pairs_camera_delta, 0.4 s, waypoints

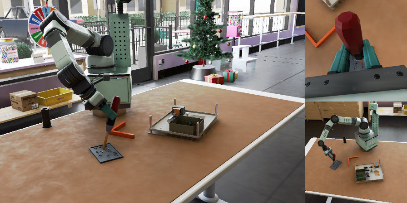R -164 49 1196, 55 64 54, 49 27 -83, 31. Camera 572, -2 -95 -30

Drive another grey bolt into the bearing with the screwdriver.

position x=+73 y=+19 z=+46 rotation rx=-9.3 ry=-13.6 rz=+23.6 grip=-31
